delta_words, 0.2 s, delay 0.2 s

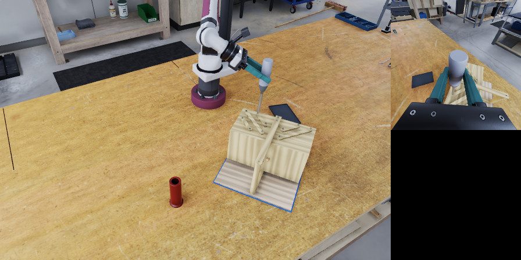R 249 544 881, 85 50 -16, -19 1 -98, 33. Camera 880, 1 67 74, 100 -1 0

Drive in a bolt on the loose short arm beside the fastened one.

R left 1 down 2 close 33
